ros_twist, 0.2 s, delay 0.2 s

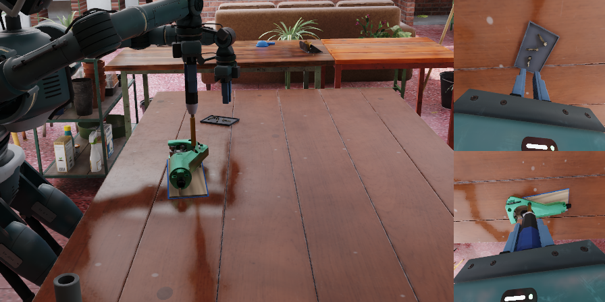R 495 -62 238, 0 0 -100, 17 -98 0, 31. L 571 385 83, 0 0 -100, 28 96 0, 16. Base. Camera 631 -1541 591, -3 94 -34, 100 2 -2

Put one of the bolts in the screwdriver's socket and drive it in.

right_twist: {linear: {x: -0.008, y: 0.010, z: -0.005}, angular: {x: 0.00, y: 0.00, z: 0.00}}
right_gripper: {position: 0.000}
left_twist: {linear: {x: 0.000, y: 0.000, z: 0.000}, angular: {x: 0.00, y: 0.00, z: 0.00}}
left_gripper: {position: 0.016}
cmd_vel: {linear: {x: 0.000, y: 0.000}, angular: {z: 0.00}}
